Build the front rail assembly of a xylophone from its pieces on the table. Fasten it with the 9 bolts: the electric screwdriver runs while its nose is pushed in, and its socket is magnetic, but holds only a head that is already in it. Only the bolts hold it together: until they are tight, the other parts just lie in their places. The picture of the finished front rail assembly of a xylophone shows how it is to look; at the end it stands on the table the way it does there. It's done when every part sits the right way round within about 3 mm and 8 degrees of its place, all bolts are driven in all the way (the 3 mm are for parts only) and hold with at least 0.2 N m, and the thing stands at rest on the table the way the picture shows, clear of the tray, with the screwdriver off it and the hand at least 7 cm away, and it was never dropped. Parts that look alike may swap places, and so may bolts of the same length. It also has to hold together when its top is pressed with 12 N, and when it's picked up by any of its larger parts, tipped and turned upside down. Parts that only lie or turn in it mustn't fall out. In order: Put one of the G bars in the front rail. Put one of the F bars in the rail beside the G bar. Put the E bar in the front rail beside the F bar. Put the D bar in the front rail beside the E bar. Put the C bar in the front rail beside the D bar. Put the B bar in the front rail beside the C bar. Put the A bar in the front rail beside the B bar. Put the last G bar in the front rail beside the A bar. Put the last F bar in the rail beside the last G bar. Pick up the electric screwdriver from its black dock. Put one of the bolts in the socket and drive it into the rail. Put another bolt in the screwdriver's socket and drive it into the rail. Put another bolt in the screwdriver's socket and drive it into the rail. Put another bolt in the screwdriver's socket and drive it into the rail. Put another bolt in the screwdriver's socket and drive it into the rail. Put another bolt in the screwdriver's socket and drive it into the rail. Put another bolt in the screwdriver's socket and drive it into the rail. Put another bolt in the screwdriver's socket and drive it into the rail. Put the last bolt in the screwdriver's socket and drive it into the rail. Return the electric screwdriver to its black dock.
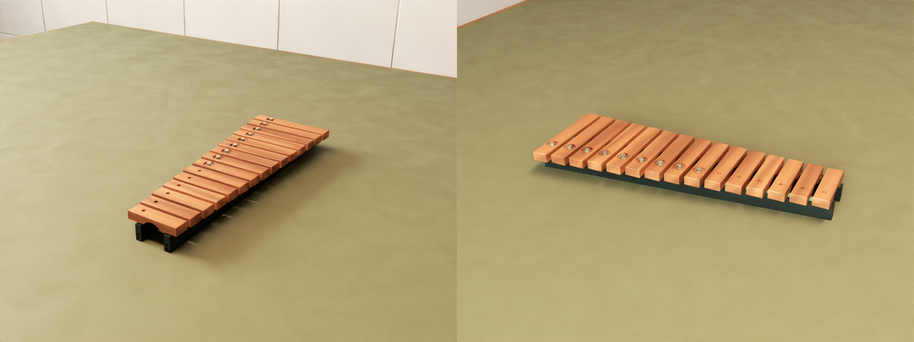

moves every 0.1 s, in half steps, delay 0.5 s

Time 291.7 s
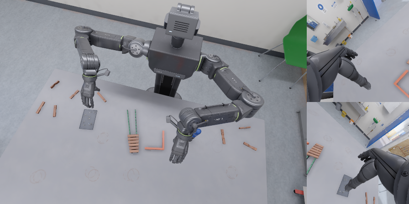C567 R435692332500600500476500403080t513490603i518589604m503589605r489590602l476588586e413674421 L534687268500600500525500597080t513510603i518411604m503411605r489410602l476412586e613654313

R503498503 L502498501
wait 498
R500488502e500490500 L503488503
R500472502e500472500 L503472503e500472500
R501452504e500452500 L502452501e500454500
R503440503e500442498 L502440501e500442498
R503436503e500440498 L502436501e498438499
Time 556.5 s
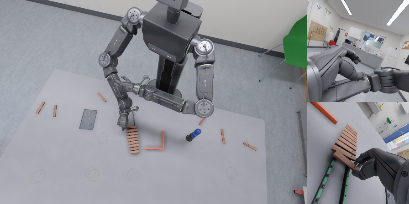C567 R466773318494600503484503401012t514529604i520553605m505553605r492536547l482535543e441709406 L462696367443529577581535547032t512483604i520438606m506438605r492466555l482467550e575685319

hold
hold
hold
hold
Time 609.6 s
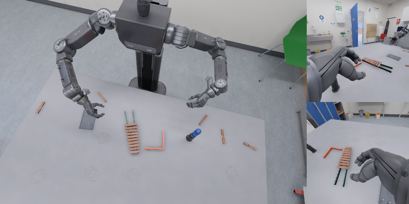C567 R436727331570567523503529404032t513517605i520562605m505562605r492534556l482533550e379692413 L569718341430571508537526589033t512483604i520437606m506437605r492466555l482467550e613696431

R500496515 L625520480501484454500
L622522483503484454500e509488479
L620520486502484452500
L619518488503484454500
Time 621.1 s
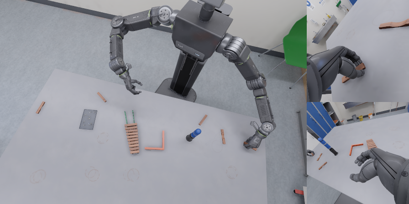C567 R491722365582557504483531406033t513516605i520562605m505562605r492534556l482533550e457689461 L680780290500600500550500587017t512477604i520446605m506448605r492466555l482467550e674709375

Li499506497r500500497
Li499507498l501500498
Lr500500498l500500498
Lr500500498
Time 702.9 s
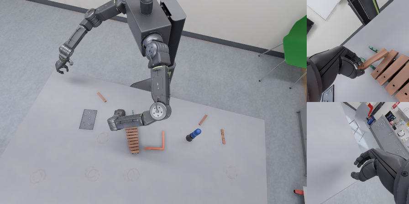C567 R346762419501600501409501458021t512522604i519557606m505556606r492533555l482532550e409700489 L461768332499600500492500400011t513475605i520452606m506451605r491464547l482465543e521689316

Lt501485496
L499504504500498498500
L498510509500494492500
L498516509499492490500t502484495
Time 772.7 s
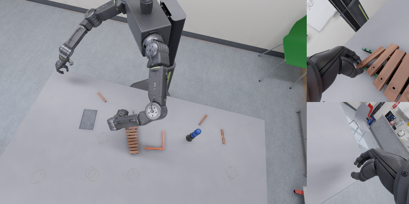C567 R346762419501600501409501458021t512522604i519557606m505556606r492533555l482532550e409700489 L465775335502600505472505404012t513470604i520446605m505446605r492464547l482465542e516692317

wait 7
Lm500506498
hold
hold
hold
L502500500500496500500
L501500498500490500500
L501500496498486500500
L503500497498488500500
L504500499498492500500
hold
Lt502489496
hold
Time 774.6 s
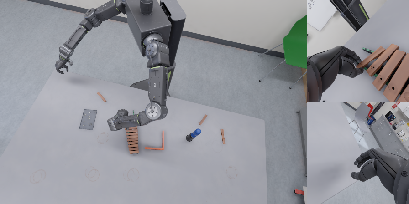C567 R346762419501600501409501458021t512522604i519557606m505556606r492533555l482532550e409700489 L465775335502600505474505404012t513470604i520446605m505446605r492464547l482465542e516692316

hold
hold
hold
hold
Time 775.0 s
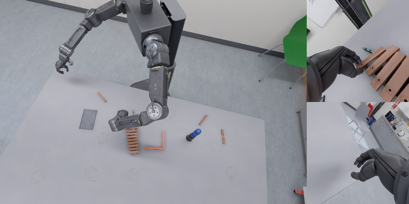C567 R346762419501600501409501458021t512522604i519557606m505556606r492533555l482532550e409700489 L465775334501600504480504402012t513470603i520446605m505446605r492464547l482465542e517691316

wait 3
Lt501492497i500504499m500504498
Lt500498500i500501500m500501500
Lt500501500i500499500m500499500
Lt500501500i500498500m500498500
L503500503t500501500i500498500m500497500
Lt500501500
L501498504t500502500i500501500
L497496505498500500500t500502500i500501500m500498501r500501501l500500501
L491494506496500501500
L487496505494500501500
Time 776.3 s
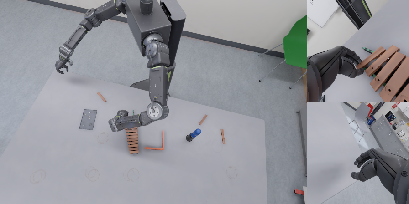C567 R346762419501600501409501458021t512522604i519557606m505556606r492533555l482532550e409700489 L465775334501600504480504402015t513473604i520445605m505445605r492464547l482465542e517691316

L487498505494500501500t500502500r500500503l500501502
L487498505494500501500i500499500m500501500r500501505l500502504
L489498505494500501500t500503500l500502505
L492498500t500502501r500501505l500501504
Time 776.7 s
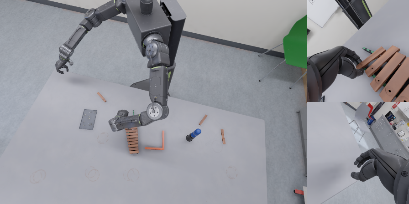C567 R346762419501600501409501458021t512522604i519557606m505556606r492533555l482532550e409700489 L465775334501600504480504402017t512474604i520445605m505444605r492464547l482465543e517691316

L499498494l500500503
L501498489r500500503l500500502
L501498487
L500498485
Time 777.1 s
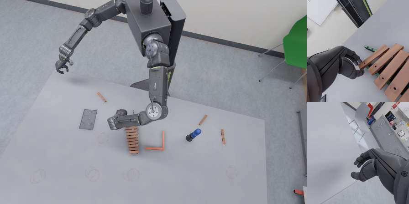C567 R346762419501600501409501458021t512522604i519557606m505556606r492533555l482532550e409700489 L463775335501600501480501402019t512476604i520445605m505443605r492465550l482466545e516691316

L500498485
L501498487
L501498487
L499498490
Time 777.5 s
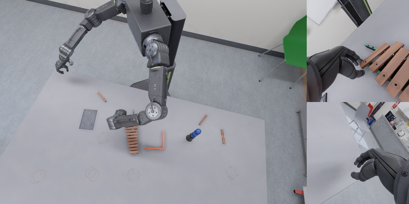C567 R346762419501600501409501458021t512522604i519557606m505556606r492533555l482532550e409700489 L462775334500600499480499402021t512478605i520444605m505444605r492466555l482467549e516691316

L500498492
L500498494
L501500496
hold
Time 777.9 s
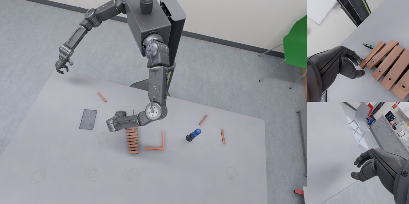C567 R346762419501600501409501458021t512522604i519557606m505556606r492533555l482532550e409700489 L462775331500600499480499402021t512478605i520444605m505444605r492466555l482467550e516691316

hold
L500498502
hold
hold
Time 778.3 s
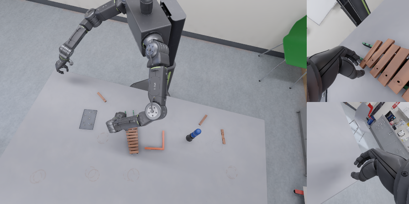C567 R346762419501600501409501458021t512522604i519557606m505556606r492533555l482532550e409700489 L461775329500600499480499402021t512478605i520444605m505444605r492466556l482467550e515691316

hold
hold
hold
hold
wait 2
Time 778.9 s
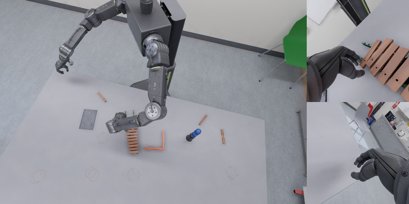C567 R346762419501600501409501458021t512522604i519557606m505556606r492533555l482533550e409700489 L461775329500600499480499402021t512478605i520444605m505444605r492466556l482467550e515692316

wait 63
L500492502
L501474504
L514464505
L545466505
L578478505
L602488503
L612494502
L615496504
L605502506
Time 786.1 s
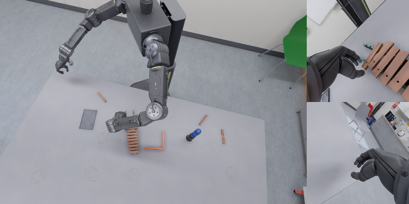C567 R346762419501600501409502458021t512522604i519557606m505556606r492533555l482533550e409700489 L462771329500600499480499402021t512478605i520444605m505444605r492466556l482467550e517690316

L582512506
L555522505
L528530503
L509530502
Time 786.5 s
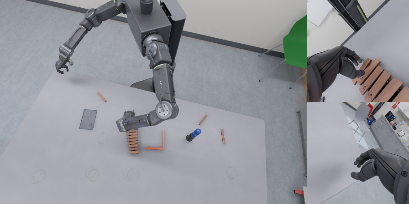C567 R346762419501600501409501458021t512522604i519557606m505556606r492533555l482533550e409700489 L479769329500600499480499402021t512478605i520444605m505444605r492466556l482467550e528681314

L496522501
L492510502
L490500502
L490498502
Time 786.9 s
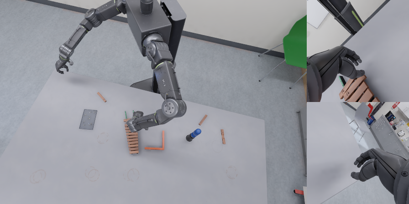C567 R346762419501600501409501458021t512522604i519557606m505556606r492533555l482533550e409700489 L492771330500600499480499402021t512478605i520444605m505444605r492466556l482467550e535675314

L488498503
L489498505
L489500505
L491500504
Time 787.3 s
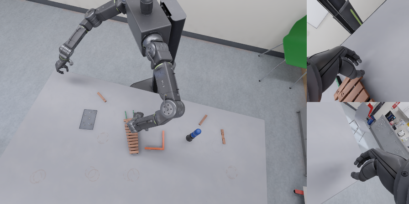C567 R346762419501600501409501458021t512522604i519557606m505556606r492533555l482533550e409700489 L492775330500600499480499402021t512478605i520444605m505444605r492466556l482467550e534677315

hold
hold
hold
L501498504
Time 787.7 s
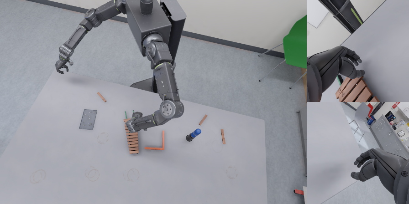C567 R346762419501600501409501458021t512522604i519557606m505556606r492533555l482533550e409700489 L490775330500600499480499402021t512478605i520444605m505444605r492466556l482467550e533678315

hold
hold
hold
hold
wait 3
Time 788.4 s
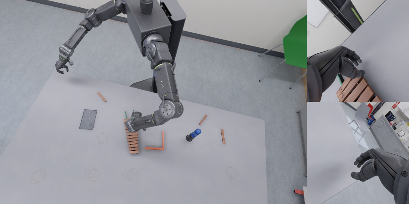C567 R346762419501600501409501458021t512522604i519557606m505556606r492533555l482533550e409700489 L489775330500600499480499402021t512478605i520444605m505444605r492466556l482467550e533679315

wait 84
R521498495500492500500t500499500m500501500 L502490501
R549500483500480500500t501500500m500500499 L507478502
R579500471500468500500t500499500i500501500m500501500 L511458503
R599498466500462500500 L511440503
R608498462498458499500t500499500i500501500m500502500 L523426502
R611498459498456499500m500501500 L540420504
R613500457500456498500t500499500i500501500m500501500 L561420505
R613502457500456498500e502504501 L576424505e552410518
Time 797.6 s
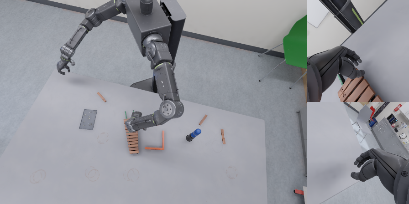C567 R349762417501600502411501454022t513522604i519557606m505557605r492533555l482533550e409700490 L489774330500600499480499402021t512478605i520444605m505444605r492466556l482467550e533678315

R611500457500456498500t500498500i500502500m500501500 L584428505
R607502460500456498500t500499500i501500500m500500499 L585430503
R607500460500456498500t500498500i500501500m500502500 L582428499
R607500460498456499500t500499500m500501500 L579422494
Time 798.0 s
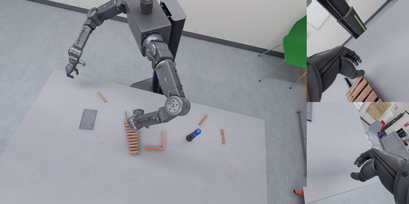C567 R369762410500600501426501432024t513521604i519558606m505558605r492533555l482533550e411702495 L494761331500600499480499402021t512478605i520444605m505444605r492466556l482467550e538668314

R609500460498456500500i500502499m500502500 L565418481
R607498460500456500500i500501500m500501500 L549416467
R607498460500456498500t500499500i500502500m500501500e497500466 L520424447
R607498458500456498500i500501500 L486436431e492484502
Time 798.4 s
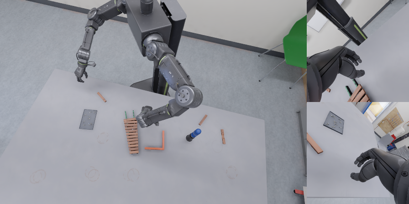C567 R388762402500600502446501416026t513520604i520559606m505558605r492533555l482533550e411703495 L508749331500600499480499402021t512478605i520444605m505444605r492466556l482467550e548652319

R609500458500456498500t500498500i500501500m500501500 L456454425e463498478
R609500458500458498500t500499500 L433470424e441508464
R609500458500458498500t500498500i500501500m500502500 L425482433e436516459
R609500460500456498500t500499500m500501500 L425488441e438522460
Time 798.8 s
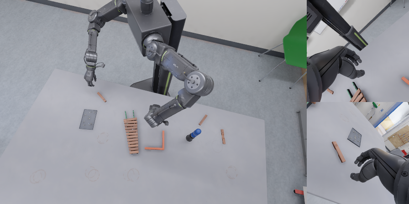C567 R406762395499600501470501405028t513519604i520560605m505560605r492533555l482533550e412705492 L518735327500600499480499402021t512478605i520444605m505444605r492466556l482467550e555637326

R606498462498458500500t500498500i500501500m500501500 L436490452e450524467
R601498466498460500500t500499500 L449494463e457518476
R576496474500470500500 L467496477
R544496485500482498500
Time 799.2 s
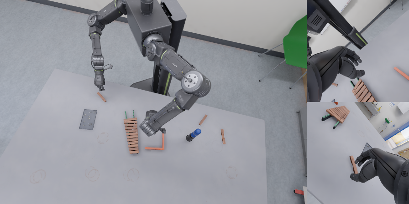C567 R422762388500600501492501400031t512518604i520561605m505561605r492533555l482533550e412705484 L513727316500600499480499402021t512478605i520444605m505444605r492466556l482467550e551635325

L495496497
hold
hold
hold
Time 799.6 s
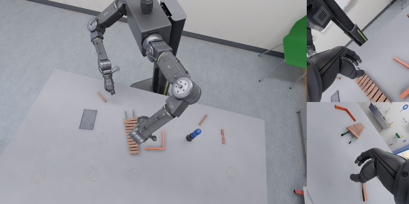C567 R443763381499600501520501402033t512516604i520562605m505562605r492533555l482533550e414706474 L501725305500600500480500402021t512478605i520444605m505444605r492466556l482467550e542639319

L500500502
hold
hold
hold
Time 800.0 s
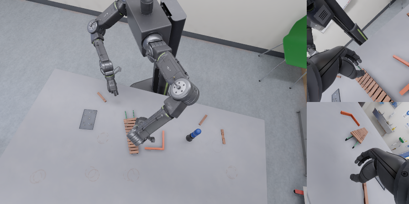C567 R446762379500600501525501403033t512516604i520562605m505562605r492533555l482533550e414706471 L499725304500600499480499402021t512478605i520444605m505444605r492466556l482467550e540639318

hold
B499502502
B495507507
B489515514
B483522522
B478529529
B473535535
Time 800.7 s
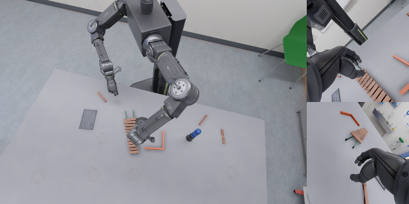C567 R446762379500600501525501403033t512516604i520562605m505562605r492533555l482533550e414706471 L499725304500600499480499402021t512478605i520444605m505444605r492466556l482467550e540640318

B468540540
B464545545
R503498503 B461549549
B459552553
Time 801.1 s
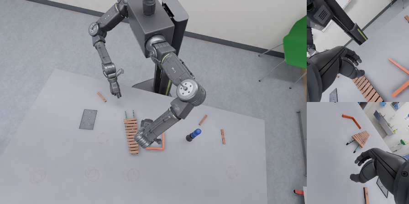C567 R454762373500600500529500404033t512516604i520562605m505562605r492533555l482533550e419706463 L510725301500600499484499401021t512478605i520444605m505444605r492466556l482467550e551639316

B457553555
B456555556
B456555556
B456554556
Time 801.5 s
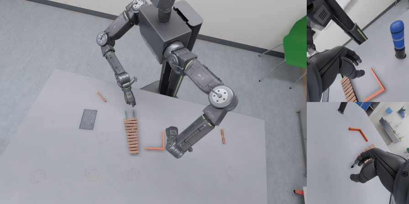C567 R481762357500600501540501408033t512516604i520562605m505562605r492533555l482533550e436706442 L545725291500600499495499400021t512478605i520444605m505444605r492466556l482467550e584639311

B458552554
B460550551
B463547547
B467542542
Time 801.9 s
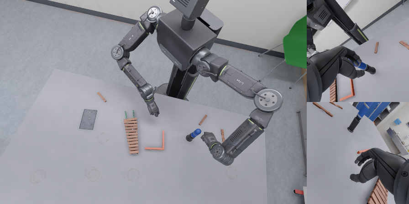C567 R522762339500600501554501416033t512516604i520562605m505562605r492533555l482533550e463706417 L595726285500600499511499401021t512478605i520444605m505444605r492466556l482467550e630639311

B472537537
B476531531
B481524524
B487517517
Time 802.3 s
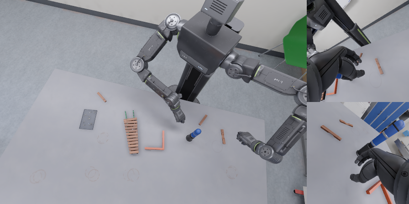C567 R564762329500600501567501426033t512516604i520562605m505562605r492533555l482533550e493706396 L646725287500600499527499404021t512478605i520444605m505444605r492466556l482467550e675639318

B493510510
hold
R496500501
hold
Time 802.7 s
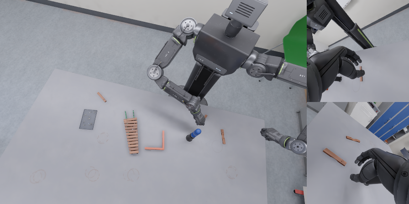C567 R594762326500600501575501434033t512516604i520562605m505562605r492533555l482533550e516706384 L680725293500600499538499407021t512478605i520444605m505444605r492466556l482467550e706640328

hold
hold
hold
hold
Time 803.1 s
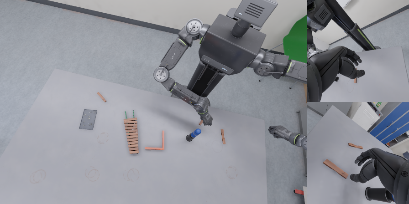C567 R604762326500600501577501436033t512516604i520562605m505562605r492533555l482533550e524706381 L691725296500600499541499409021t512478605i520444605m505444605r492466556l482467550e715640331

hold
hold
hold
hold
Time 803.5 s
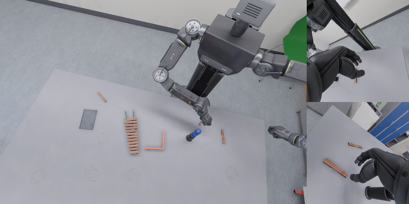C567 R603762326500600501577501436033t512516604i520562605m505562605r492533555l482533550e524706381 L690725296500600499541499409021t512478605i520444605m505444605r492466556l482467550e715640331

hold
hold
hold
hold
